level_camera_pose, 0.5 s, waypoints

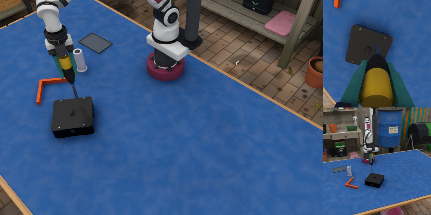R -327 740 780, 3 100 -8, 93 0 37, 36. Camera 961, 0 77 64, 100 0 0
R418685445503600492593500537036

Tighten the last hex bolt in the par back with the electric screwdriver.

R423684452505600494586499551000
